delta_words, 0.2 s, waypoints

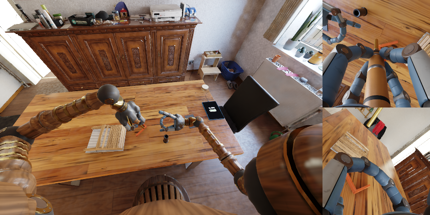R -9 735 431, -100 2 -1, -1 0 100, 0, tips 0 -6 162, 131 0 168, 0 7 162, -131 0 169. L -146 603 358, 23 97 12, -27 18 -94, 23, tips 0 22 178, 21 0 178, 0 -21 178, -22 0 178. Base. Camera 991, 0 79 61, 100 0 0

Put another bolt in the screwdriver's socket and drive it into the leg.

R right 0t500501499i500500500m500498498 L right 36 up 1 away 19 tipaway 0 close 15t500480489i472501482m500529480r529501481 B500500500
